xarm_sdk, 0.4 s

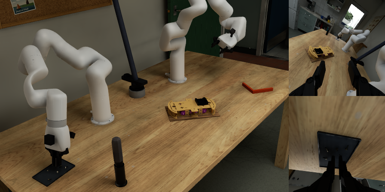R 235 -717 50, 8 -26 -96, 95 31 0, 9. L 330 379 259, 0 -100 -9, -87 -5 50, 56. Camera 1227 -1187 815, -63 64 -44, 73 68 -6
right.set_servo_cartesian([235.0, -717.3, 50.4, -179.8, 16.1, 108.3])
right.set_gripper_position(90)
left.set_servo_cartesian([330.0, 379.5, 259.0, 100.6, -59.7, -9.0])
left.set_gripper_position(539)

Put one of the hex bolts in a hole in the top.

right.set_servo_cartesian([235.3, -716.6, 38.8, -180.1, 16.8, 108.2])
right.set_gripper_position(93)
left.set_servo_cartesian([330.0, 379.5, 259.1, 100.6, -59.7, -8.9])
